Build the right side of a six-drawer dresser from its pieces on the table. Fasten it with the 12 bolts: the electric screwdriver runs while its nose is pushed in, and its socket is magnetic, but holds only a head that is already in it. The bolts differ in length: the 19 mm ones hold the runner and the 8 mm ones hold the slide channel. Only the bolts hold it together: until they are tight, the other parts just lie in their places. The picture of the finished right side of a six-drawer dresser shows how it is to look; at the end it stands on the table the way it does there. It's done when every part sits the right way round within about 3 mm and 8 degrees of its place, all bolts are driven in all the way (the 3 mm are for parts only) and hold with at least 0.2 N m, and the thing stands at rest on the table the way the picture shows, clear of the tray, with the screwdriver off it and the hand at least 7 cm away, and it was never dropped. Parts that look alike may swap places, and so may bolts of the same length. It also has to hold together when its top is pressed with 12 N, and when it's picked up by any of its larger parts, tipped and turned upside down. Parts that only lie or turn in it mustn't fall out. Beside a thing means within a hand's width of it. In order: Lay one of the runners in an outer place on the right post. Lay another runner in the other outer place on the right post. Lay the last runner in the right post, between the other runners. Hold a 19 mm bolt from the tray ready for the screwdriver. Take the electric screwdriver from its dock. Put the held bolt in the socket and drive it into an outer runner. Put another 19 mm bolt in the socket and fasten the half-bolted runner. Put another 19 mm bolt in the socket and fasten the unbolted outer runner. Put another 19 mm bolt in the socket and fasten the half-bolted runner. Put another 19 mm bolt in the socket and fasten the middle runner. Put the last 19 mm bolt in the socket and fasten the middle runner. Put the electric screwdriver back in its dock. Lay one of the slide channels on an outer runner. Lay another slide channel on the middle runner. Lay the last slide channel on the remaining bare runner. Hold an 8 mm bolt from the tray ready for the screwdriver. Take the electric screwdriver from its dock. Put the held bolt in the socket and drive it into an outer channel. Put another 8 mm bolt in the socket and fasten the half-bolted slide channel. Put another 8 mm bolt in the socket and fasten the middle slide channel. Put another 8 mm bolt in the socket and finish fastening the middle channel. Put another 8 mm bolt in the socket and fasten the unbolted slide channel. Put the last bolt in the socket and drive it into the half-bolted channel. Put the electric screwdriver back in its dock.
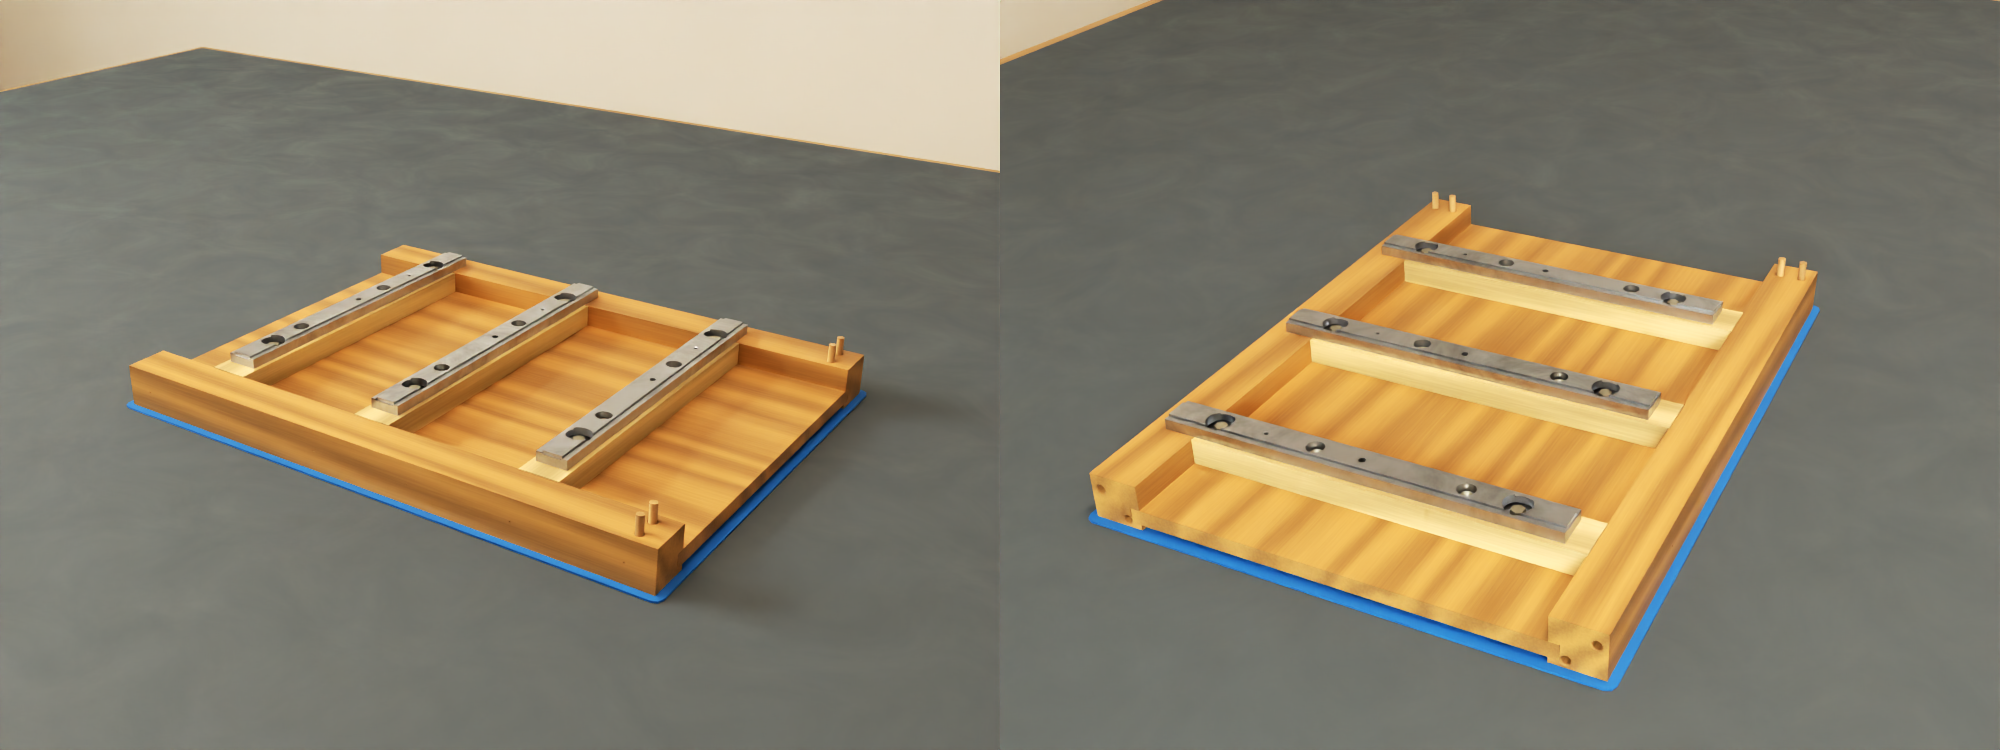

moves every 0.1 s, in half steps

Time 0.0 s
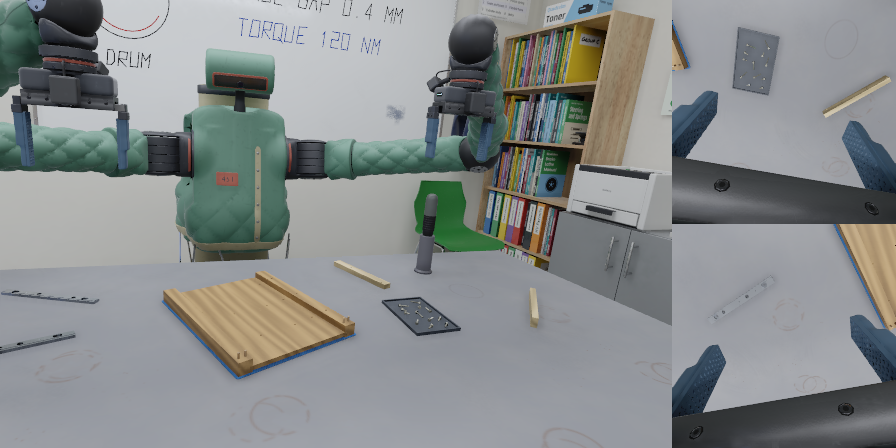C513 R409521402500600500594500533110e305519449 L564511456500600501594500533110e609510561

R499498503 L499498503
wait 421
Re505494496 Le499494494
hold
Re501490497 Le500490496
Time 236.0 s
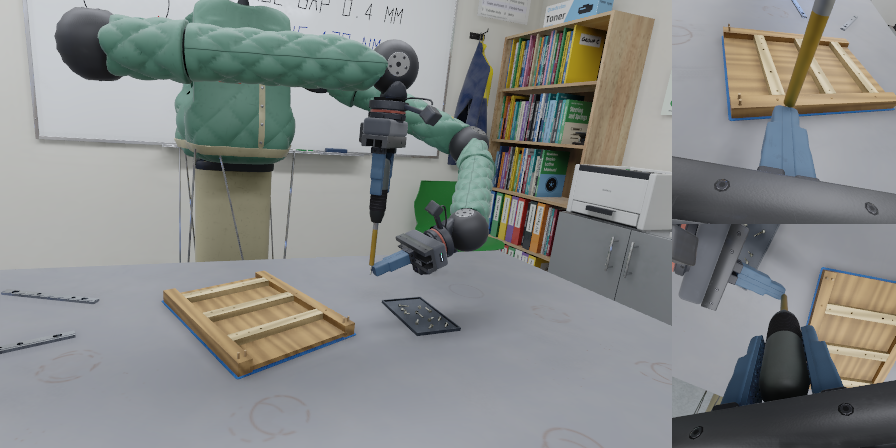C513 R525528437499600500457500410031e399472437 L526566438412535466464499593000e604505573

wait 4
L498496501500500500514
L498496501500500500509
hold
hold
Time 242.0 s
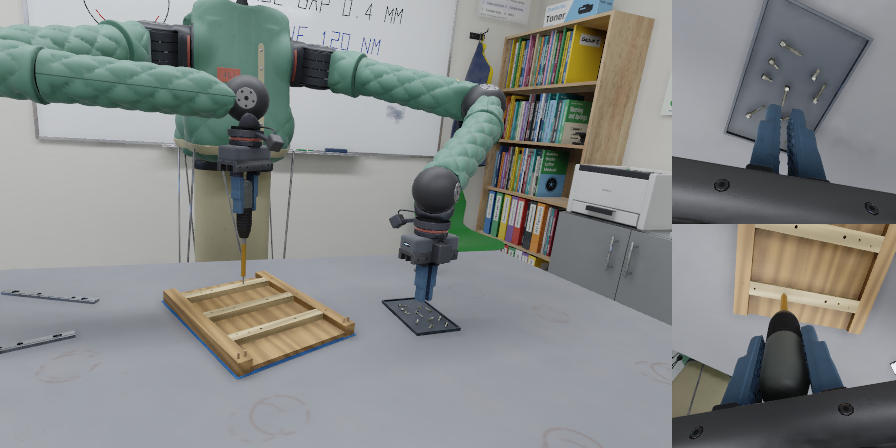C513 R460545454500600500457500410031e334482440 L552580440501600498587501549008e603478548

R499502503
R496502502
R496504500
R497504499
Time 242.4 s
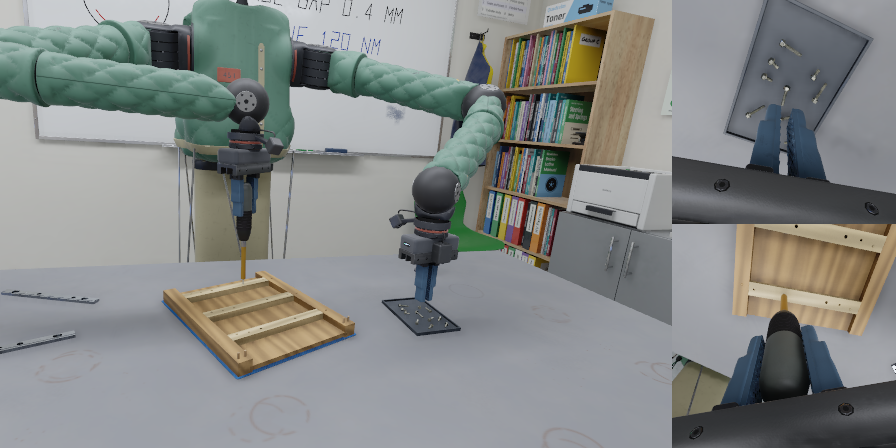C513 R460547454500600500457500410031e334483440 L553580440501600498587501549008e603478548

R498502501
R499502503
hold
R499500503
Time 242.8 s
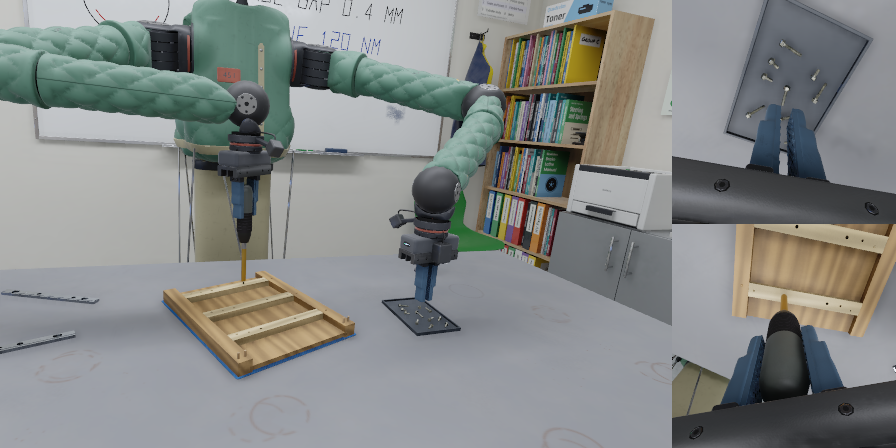C513 R460548455500600500457500410031e335484440 L553580440501600498587501549008e603478548

hold
R496500502
hold
R496498500
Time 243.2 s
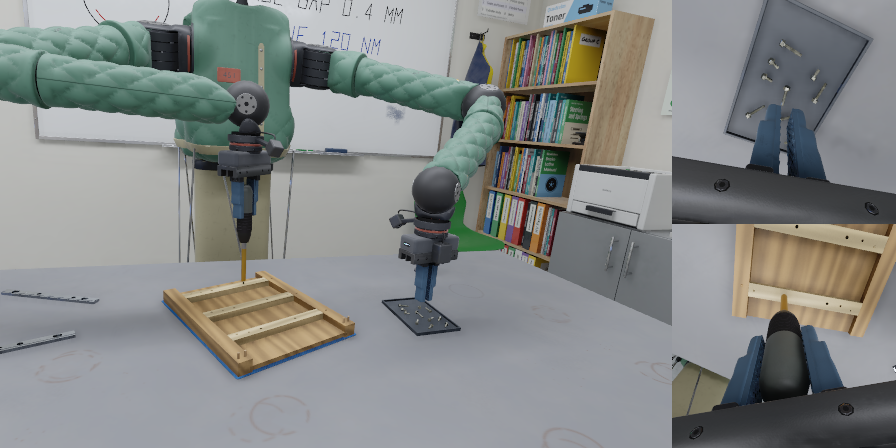C513 R460548455500600500457500410031e335484440 L553580440501600498587501549008e602478548

hold
hold
hold
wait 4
Re502588523
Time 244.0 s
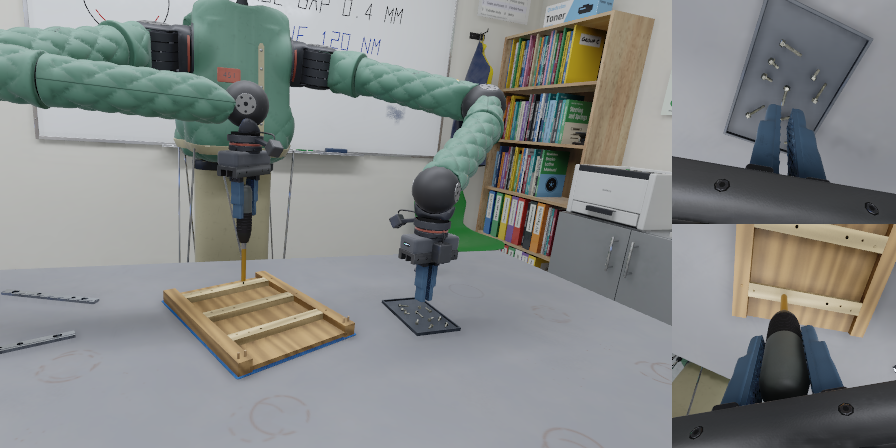C513 R460547454500600500457500410031e334484440 L553580440501600498587501549008e602478548

Le492500484
hold
R498496501
hold
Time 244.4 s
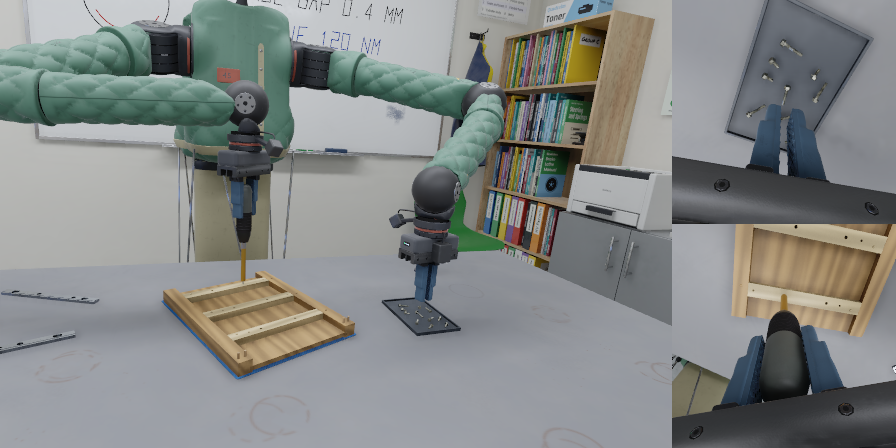C513 R460547454500600500457500410031e334494443 L552580440501600498587501549008e603477548

hold
hold
hold
R496498502
hold
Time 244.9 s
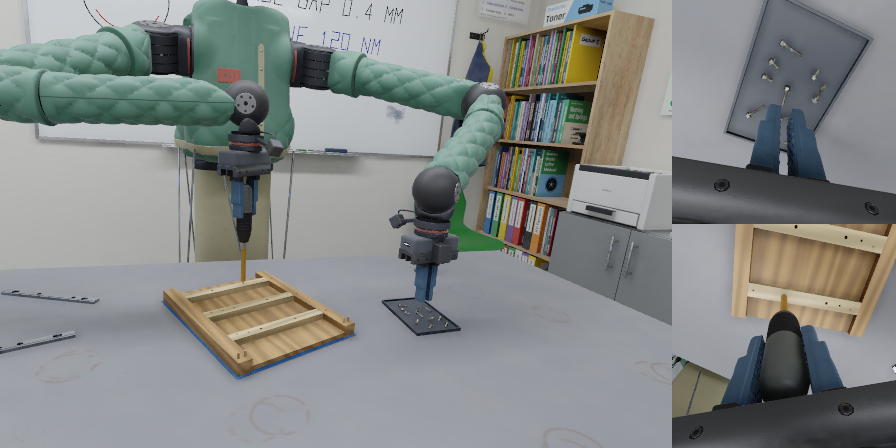C513 R460547454500600500457500410031e334494443 L553580440501600498587501549008e602477547

hold
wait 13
R499498503
R500498504
R500498504
